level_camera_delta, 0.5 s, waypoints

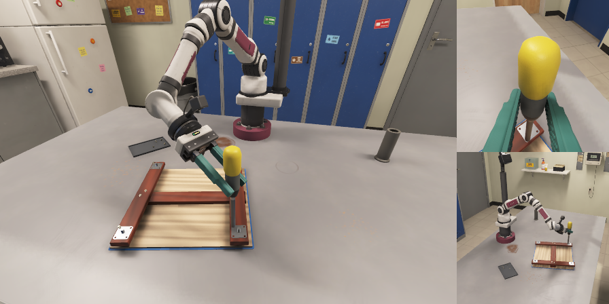R 6 272 321, 65 49 -58, -66 0 -75, 29. Camera 434, -1 52 85, 100 2 0

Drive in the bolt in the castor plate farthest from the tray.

R500503501500500500471
